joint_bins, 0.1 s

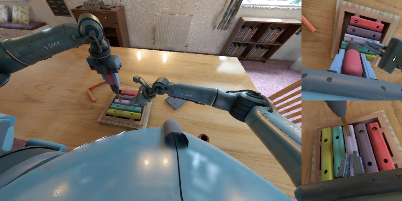R joints 66 10 -90 87 -100 41 -19, 412 174 54, 0 72 -69, 100 0 0, 8. L joints 85 58 -77 114 -89 99 -124, 412 246 186, 0 0 -100, 0 -100 0, 35. Torso joints 342. Base. Camera 101 13 502, 60 11 -80, 18 -98 0

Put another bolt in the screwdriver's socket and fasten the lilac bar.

128 128 128 128 128 128 128 21 128 128 128 128 128 128 128 0 128 128 128 128
